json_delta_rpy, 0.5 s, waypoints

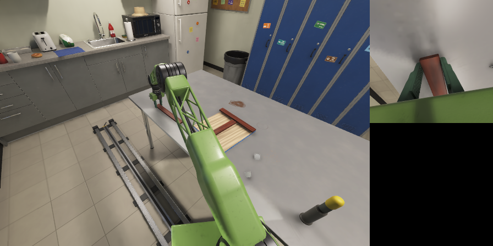R 1075 318 6, 0 0 -100, 60 -80 0, 40. Base. Head -5 42. Camera 24 187 748, 74 -7 -67, -9 -100 0

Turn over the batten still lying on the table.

{"arm": {"position": {"x": -3.6, "y": -0.7, "z": 199.4}, "rotation": {"roll": 0.3, "pitch": -0.7, "yaw": 0.0}, "grip": 0.37}, "head": {"pan": 0.1, "tilt": 0.1}}
